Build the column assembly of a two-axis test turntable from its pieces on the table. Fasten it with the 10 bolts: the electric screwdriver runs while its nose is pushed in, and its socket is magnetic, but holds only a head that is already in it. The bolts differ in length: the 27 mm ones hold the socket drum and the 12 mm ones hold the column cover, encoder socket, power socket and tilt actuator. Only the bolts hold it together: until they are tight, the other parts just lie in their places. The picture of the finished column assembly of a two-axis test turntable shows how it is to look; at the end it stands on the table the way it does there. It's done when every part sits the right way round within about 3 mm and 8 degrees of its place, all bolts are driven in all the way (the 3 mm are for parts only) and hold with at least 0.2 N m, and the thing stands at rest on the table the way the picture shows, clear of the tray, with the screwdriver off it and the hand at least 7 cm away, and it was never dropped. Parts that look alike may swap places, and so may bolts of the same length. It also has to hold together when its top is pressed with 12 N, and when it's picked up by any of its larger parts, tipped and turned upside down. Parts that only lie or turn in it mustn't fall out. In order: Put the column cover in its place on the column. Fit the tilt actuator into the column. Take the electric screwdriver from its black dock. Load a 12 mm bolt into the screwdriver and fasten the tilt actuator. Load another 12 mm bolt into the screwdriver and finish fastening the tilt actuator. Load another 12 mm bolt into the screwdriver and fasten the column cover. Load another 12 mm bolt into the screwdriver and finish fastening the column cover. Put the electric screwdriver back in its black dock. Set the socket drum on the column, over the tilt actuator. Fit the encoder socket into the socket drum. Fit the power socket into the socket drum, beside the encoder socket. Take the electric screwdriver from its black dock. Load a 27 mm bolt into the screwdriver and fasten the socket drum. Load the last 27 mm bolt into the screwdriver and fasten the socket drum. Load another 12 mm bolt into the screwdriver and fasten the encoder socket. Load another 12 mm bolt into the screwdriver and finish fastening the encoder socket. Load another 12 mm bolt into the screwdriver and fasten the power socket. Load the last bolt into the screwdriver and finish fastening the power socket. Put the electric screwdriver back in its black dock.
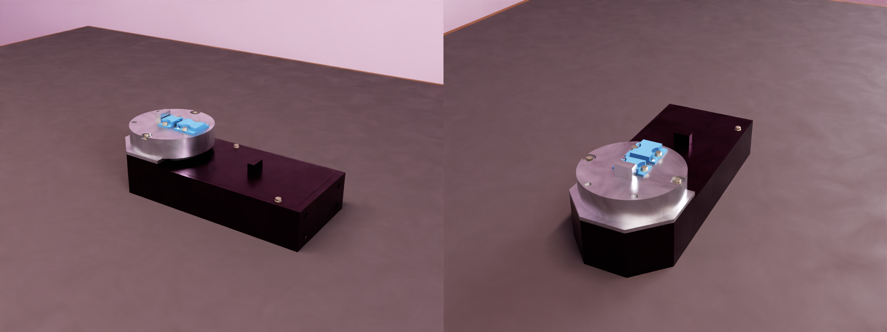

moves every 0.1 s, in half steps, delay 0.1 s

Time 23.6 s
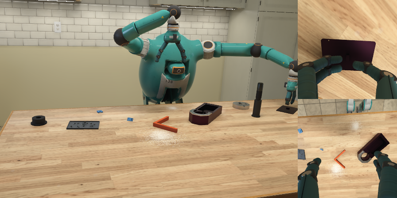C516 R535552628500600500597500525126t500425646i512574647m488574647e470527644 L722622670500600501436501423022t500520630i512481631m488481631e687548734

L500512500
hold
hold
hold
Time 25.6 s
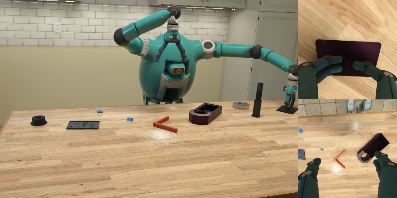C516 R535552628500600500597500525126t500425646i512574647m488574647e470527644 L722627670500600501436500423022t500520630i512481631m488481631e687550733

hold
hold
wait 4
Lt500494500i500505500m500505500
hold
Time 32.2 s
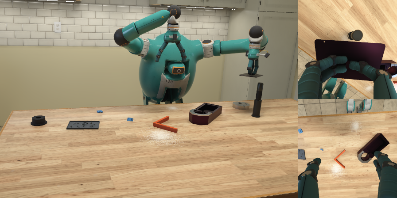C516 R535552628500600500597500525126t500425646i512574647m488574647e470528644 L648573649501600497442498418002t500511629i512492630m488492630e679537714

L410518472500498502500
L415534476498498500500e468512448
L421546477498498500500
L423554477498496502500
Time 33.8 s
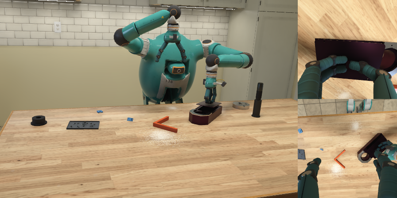C516 R535552628500600500597500525126t500425646i512574647m488574647e470528644 L591612631501600495447496415002t500511629i512492630m488492630e650558680

L502512500
hold
hold
hold
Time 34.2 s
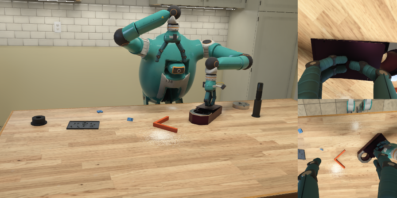C516 R535552628500600500597500525126t500425646i512574647m488574647e470528644 L591615631501600494447496415002t500511629i512492630m488492630e650560680

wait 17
Li500507495
hold
hold
L500502500503498495500i500507496
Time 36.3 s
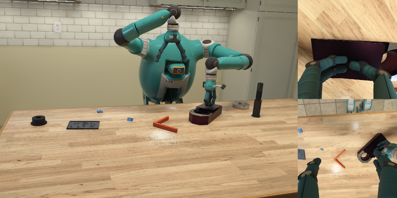C516 R535552628500600500597500525126t500425646i512574647m488574647e470528644 L591615631501600494447496415002t500511629i512492630m488492630e650559680

L498504500508498491500
L498506500506498493500
L500506500
L502504500
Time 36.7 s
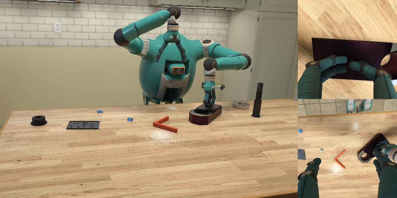C516 R535552627500600500597500525126t500425646i512574647m488574647e470528644 L591616631506600498448501414002t500511629i512492630m488492630e647559678

L499502504
L499500506
L499500506
L499502504504500501500
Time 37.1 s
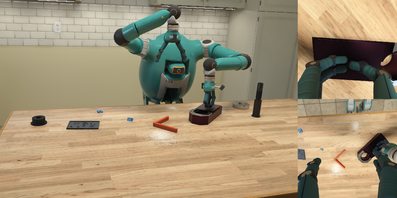C516 R535552628500600500597500525126t500425646i512574647m488574647e470528644 L591617632506600498448501414002t500511629i512492630m488492630e647560678

L500504502505500503500
L500506502507500504500
L500506502508500502500
L500504500
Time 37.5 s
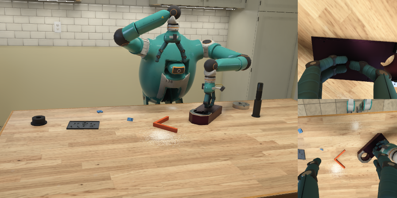C516 R535552627500600500597500525126t500425646i512574647m488574647e470528644 L591618632504600502449504414002t500511629i512492630m488492630e647560678

L498502498
L500502498m500507496
L504502501
L502500500t500493496
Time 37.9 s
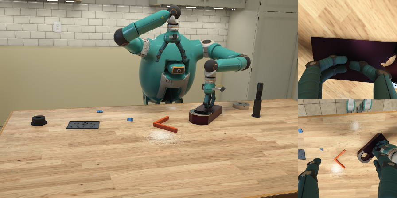C516 R535552628500600500597500525126t500425646i512574647m488574647e470528644 L591618632504600503448505415002t500511629i512492630m488492630e646560678

hold
L500500500
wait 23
Li500506496m500506497
Lt500497498i500503498m500503498
Lt500501500i500500501m500499500
Lt500502500i500499500m500498500
Lt500503500i500497500m500497500
Lt500504500i500496499m500496500
Lt500509501i500490499m500491500
Lt500506500i500492500
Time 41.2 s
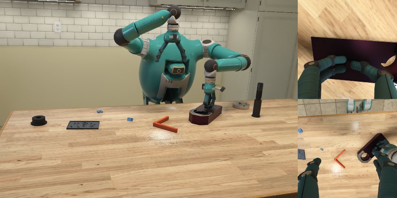C516 R535552628500600500597500525126t500425646i512574647m488574647e470528644 L591618632504600503448505415008t500515630i512489630m488489630e646560678

Lt500504501
L500500500t500502500
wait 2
Lt500499500
Lt500499500
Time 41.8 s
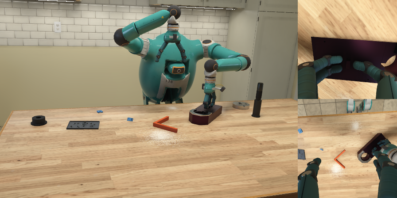C516 R535552628500600500597500525126t500425646i512574647m488574647e470528644 L591618632504600503448505415022t500520629i512481630m488481630e646560678

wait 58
L500494500
L500486500
L500470500
L500454500
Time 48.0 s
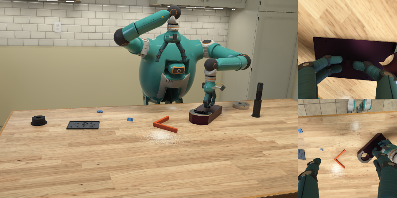C516 R535552628500600500597500525126t500425646i512574647m488574647e470528644 L591616632504600503448505415022t500520629i512481630m488481630e646560678

L502452500
L502460500
L500476500
L500490500
